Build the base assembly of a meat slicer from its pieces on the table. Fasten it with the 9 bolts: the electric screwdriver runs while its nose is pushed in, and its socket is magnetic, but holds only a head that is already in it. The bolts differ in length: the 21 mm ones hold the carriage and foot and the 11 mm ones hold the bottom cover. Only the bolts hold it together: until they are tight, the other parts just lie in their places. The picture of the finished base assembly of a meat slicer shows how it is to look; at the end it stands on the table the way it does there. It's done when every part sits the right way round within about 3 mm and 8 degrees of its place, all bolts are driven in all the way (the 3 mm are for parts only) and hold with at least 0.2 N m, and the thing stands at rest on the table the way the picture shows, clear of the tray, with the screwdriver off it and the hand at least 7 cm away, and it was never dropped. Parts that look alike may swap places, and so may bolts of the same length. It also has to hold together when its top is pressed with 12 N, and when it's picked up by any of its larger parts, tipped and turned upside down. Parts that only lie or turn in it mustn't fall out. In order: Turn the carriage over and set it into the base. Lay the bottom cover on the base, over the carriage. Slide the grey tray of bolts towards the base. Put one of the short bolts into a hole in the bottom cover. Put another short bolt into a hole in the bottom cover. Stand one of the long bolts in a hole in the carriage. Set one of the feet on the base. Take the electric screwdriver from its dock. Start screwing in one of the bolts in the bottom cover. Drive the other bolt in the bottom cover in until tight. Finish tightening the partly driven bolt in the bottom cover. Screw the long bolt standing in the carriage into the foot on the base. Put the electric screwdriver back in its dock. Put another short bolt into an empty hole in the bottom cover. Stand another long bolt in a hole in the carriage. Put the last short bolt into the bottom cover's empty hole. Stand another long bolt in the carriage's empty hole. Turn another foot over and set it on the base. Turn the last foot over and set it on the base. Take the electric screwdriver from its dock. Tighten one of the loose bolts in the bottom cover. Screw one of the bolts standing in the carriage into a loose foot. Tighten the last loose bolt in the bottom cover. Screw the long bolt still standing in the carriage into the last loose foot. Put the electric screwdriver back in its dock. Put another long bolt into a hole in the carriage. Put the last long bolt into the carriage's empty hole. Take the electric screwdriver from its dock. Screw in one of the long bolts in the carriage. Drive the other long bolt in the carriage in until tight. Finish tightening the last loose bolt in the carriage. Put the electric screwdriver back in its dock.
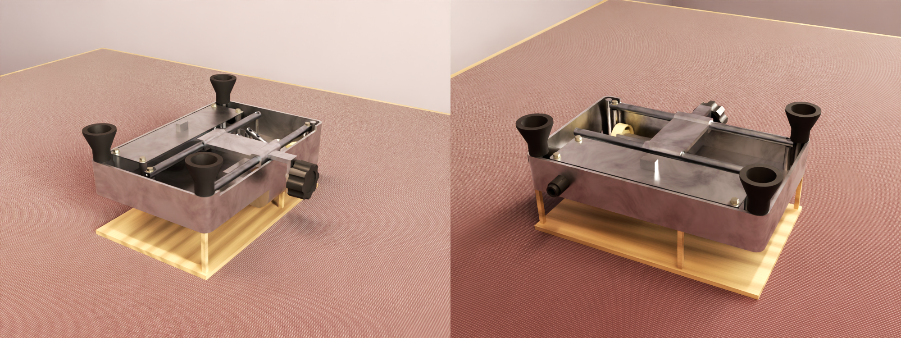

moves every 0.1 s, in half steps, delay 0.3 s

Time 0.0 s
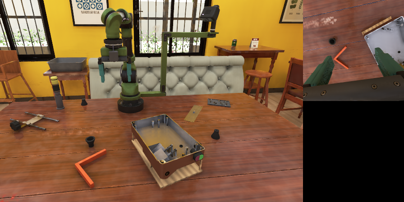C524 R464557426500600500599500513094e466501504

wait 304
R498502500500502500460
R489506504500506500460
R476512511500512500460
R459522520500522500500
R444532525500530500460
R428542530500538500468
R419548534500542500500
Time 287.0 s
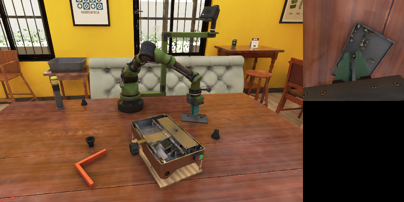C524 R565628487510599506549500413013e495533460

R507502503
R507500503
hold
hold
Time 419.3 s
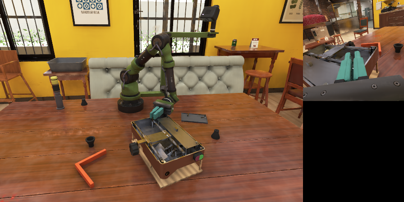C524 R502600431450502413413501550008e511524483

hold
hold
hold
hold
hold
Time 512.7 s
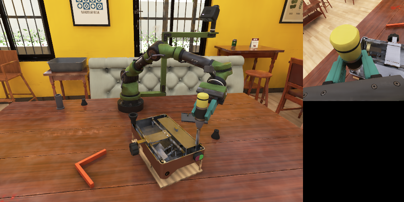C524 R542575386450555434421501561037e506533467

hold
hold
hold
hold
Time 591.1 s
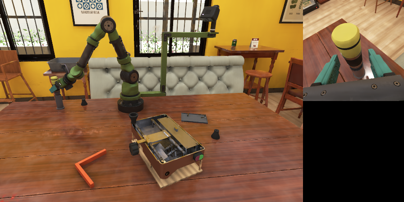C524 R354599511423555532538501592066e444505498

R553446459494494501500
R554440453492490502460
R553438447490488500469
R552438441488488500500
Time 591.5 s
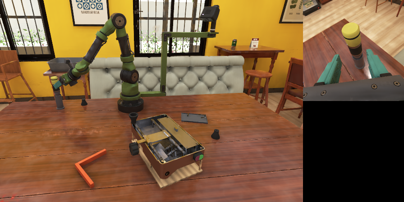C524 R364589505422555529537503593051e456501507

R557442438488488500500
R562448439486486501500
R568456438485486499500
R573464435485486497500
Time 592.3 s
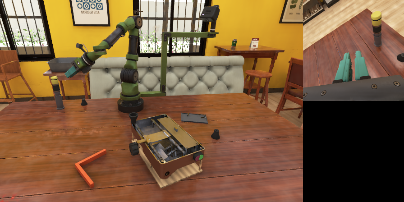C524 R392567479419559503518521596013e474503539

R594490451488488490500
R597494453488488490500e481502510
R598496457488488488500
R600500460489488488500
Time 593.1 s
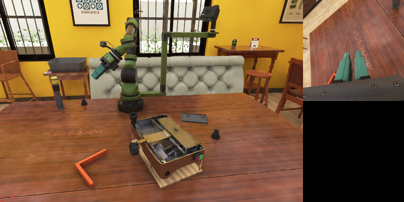C524 R434563458430567476504537593013e471506547

R604512482495490483500
R603516486497490482500
R606518492499490484500
R609520497499490484500
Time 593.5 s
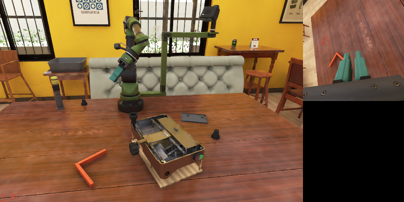C524 R456565452440573468501541591013e468505544

R606520502501492482500
R605522504501492482500
R605524506503492483500
R604526511505492483500
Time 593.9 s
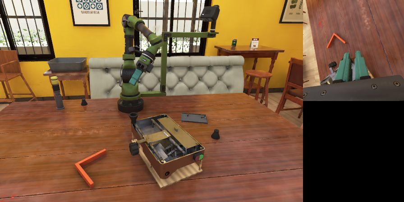C524 R480569451452579463499542591013e467503537

R605528516507492482500
R604530521507492484500
R603532525507492484500
R601532527509492484500
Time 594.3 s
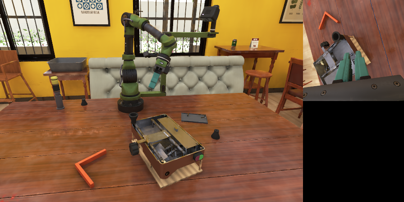C524 R503574453464586463499540592013e469500526

R598534532509492484500
R595538537511492484500
R593540541513494485500
R590540544514494487500
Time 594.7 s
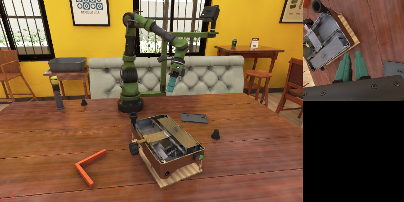C524 R525581459476591466497534594013e473500512

R586544547514494487500
R584548547514494487500
R581552550516494489500
R575558551517494491500
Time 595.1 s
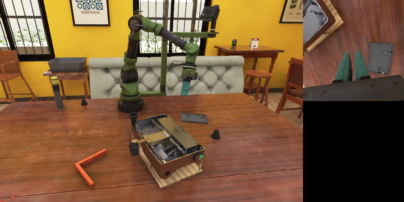C524 R545590468487596474495525597013e481503498

R571562551517494493500
R567564552517494493500
R560560547517496493500
R553554541515496493500e547546471
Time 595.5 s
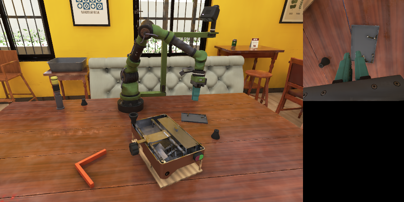C524 R562602480494599485492514599013e494511487

R541540531511496496500
R527526521507498497500
R514514510
R505506503
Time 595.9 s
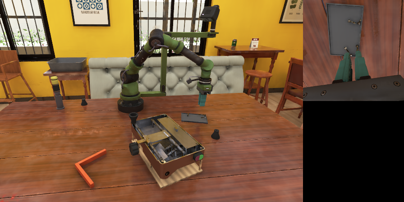C524 R575614490498600497489503599013e506521481

hold
hold
hold
hold
hold
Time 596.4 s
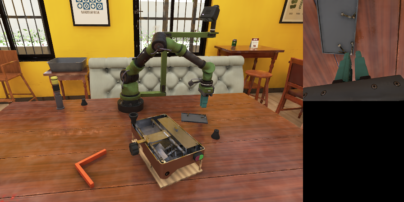C524 R577617492500600499489501599013e509524480

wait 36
R500502500
R496506499
R491512498
R485520497500502500500
R481528498502504500500
R481530498
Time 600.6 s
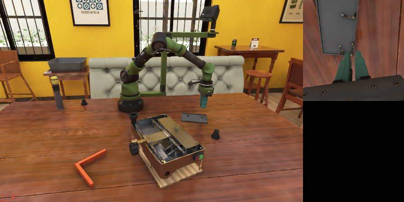C524 R577618491500600499489501599013e509524479

R481530498500502500500
R484528499500502500500
R489524498
R496520499
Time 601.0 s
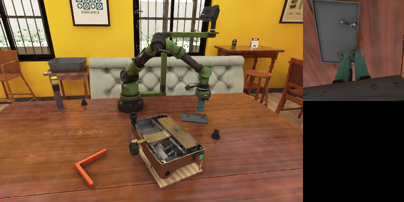C524 R573624491500600500491500600013e509525478

R498516500
R500510500
hold
R500502500
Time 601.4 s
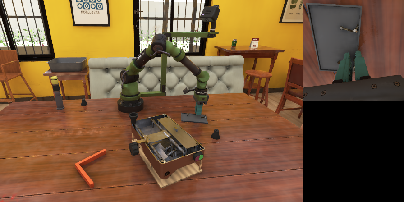C524 R571629491500600500491500600013e509526477

R500500500500500500497
R500500500
R500500500500500500508
hold
R500500500500500500497
hold
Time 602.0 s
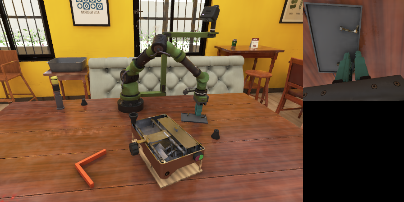C524 R571630491500600500491500600013e510527477

R500500500500500500497
hold
hold
hold
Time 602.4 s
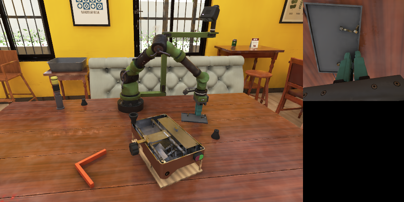C524 R571630491500600500491500600009e510527477

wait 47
R499500496
R498500492
R500500488
R499500484
R497500486
R498500490500500500504
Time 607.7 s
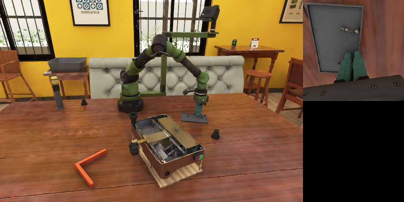C524 R571630490500600500491500600009e509527476

hold
hold
hold
hold
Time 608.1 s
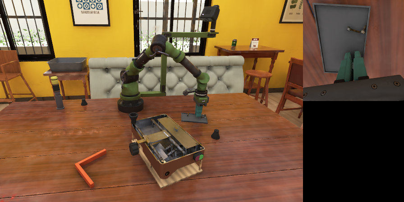C524 R570630487500600500491500600009e509527475

R500500498
hold
hold
hold
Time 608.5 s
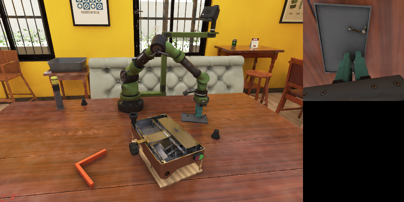C524 R570630487500600500491500600013e509527475

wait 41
R500502500
R500504500500498500500
R500504500500496500500
R500504498500496500500
hold
hold
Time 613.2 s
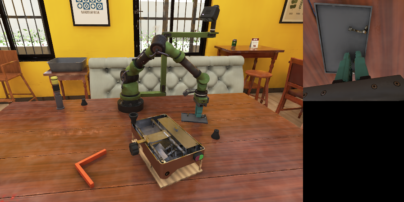C524 R570630487500600500491500600013e509527475

R500500500500498500487
hold
R500500500500500500500
hold
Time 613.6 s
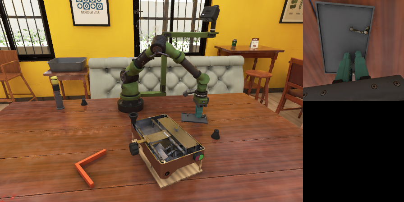C524 R570631486500600500489500599013e509527475

hold
hold
hold
hold
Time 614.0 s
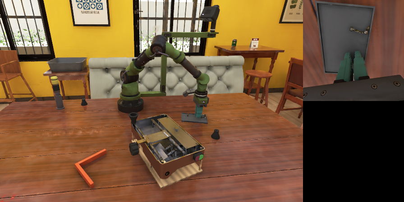C524 R570631486500600500488500599009e509527475

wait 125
R500494500
R500488500
R496480491498498502500
R492470477499494506500
R484462460498490513500
R477460443498486519500
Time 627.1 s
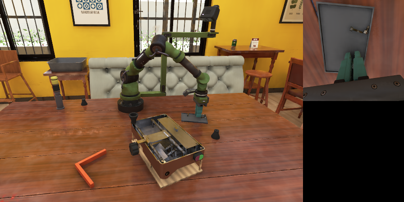C524 R570630486500600500488500599008e508527475

R469460424494480522500
R465462413493476526500
R463466405491476528500e498506492
R463468403491476526500
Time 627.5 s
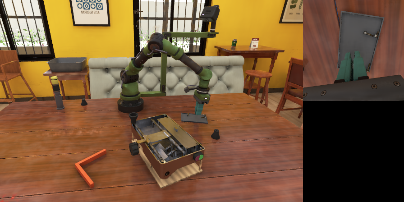C524 R567622478491600498481500598008e505525475

R461468402489476527500
R460468400487474527500
R463468401485474525500
R463470403485474525500
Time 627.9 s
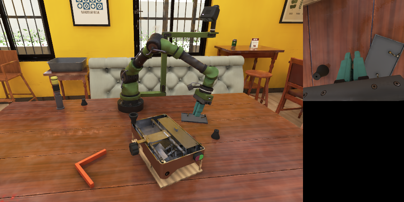C524 R558614457473596490464500593008e504525473

R465472401482474524500
R467472401482474524500
R467472401482474522500
R468474398479474520500e496508489
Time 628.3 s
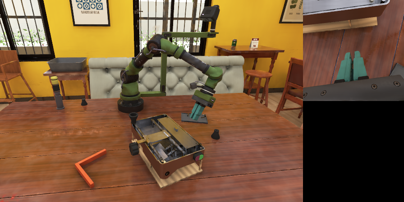C524 R550606436458587474447500584008e506526474

R468476396477474521500
R468476398477474521500
R469480400477476519500
R471486404477476517500
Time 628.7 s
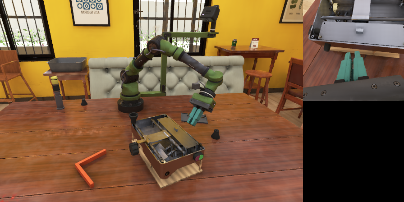C524 R542600413452574454431500572008e506527472

R478494419480478512500
R482502436485482509500
R488508458489488506500
R496510478
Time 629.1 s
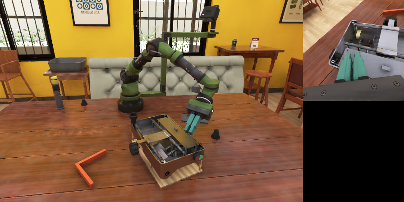C524 R535596391452557433419500558008e505529469

R498506492498498500500
hold
R500500500
hold
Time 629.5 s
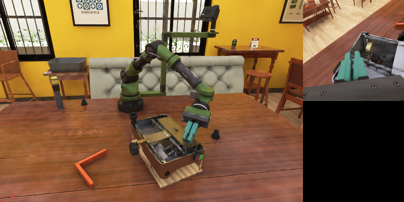C524 R532597381456549425414500551008e504531467

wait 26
R500502500
R500506500
R500508500
R500508500
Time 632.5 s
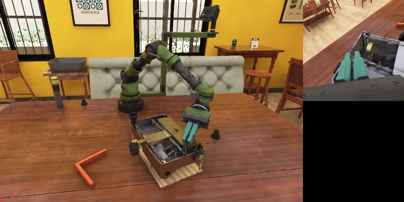C524 R532597380456549425414500550008e504531467

R500508500e497506493
R500508500
R500506498
R502504498
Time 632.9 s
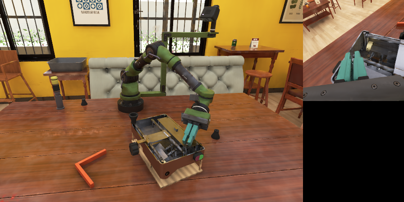C524 R532599380456549425414500550008e505532466

R500502498
hold
R498500500494500503500
R500500502483500509500
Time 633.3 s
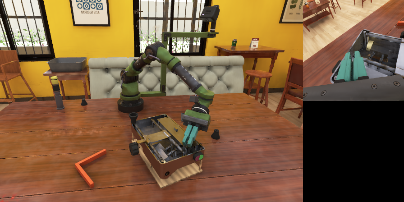C524 R532600380456549425414500550008e504533465

R503500504478500512500
R503500504478500512500
R503500504483500509500
hold
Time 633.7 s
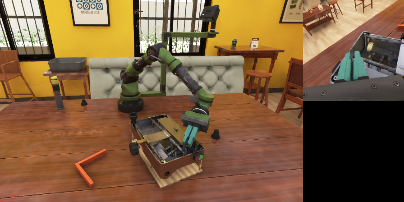C524 R532600380454540421413500550008e506534466

hold
hold
hold
hold
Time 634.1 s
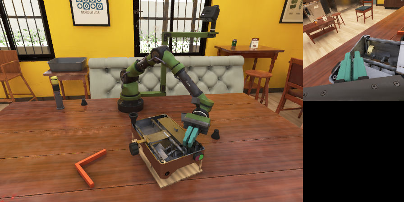C524 R532600381452530417413500550008e511536467

R500502500498500500500
R500504502
R500504502498500502500
R500502502496500503515
R500502500498500500509
hold
R500500500
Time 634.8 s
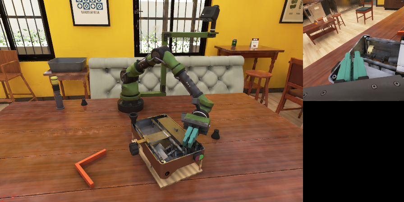C524 R532601381452529417413500550008e511537467

hold
hold
hold
hold
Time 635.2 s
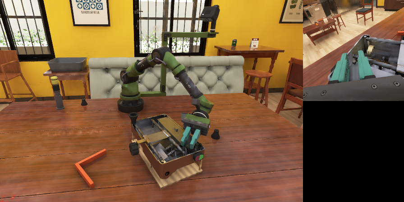C524 R532601381452528417413501550023e512537467

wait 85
R500498500
R500492502
R502484508
R503480518504500499500
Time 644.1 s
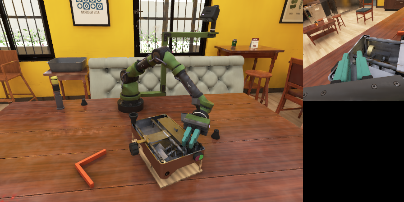C524 R532601381452528417413501550017e512537467

R509480535511500496496
R513486559519498490500
R517494578524498485500
R520504594528498485500
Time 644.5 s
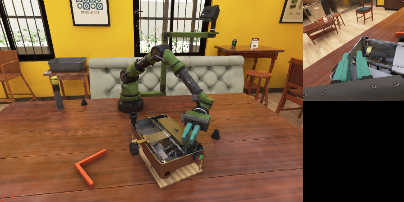C524 R533597384452530417413500550017e511535469

R522512604531498484500e466458523
R523516610533498483500
R524520612535498483500
R524522612535498481500
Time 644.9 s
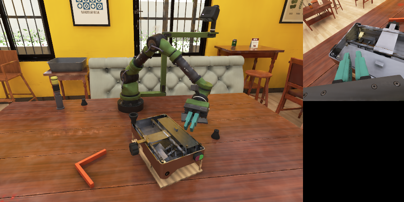C524 R537597403459550424412500548013e506524475

R524524612535498481500
R524524612535498483500
R524522612534498485500
R524524612533498483500e480490504
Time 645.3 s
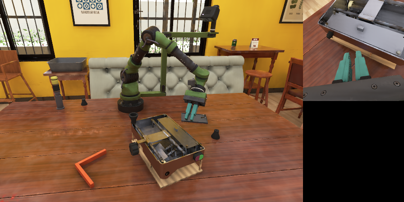C524 R543601427469573439411501546013e499517480

R524526612535496483500
R524526612536496485500
R525526611536498485500
R525528611533498483500
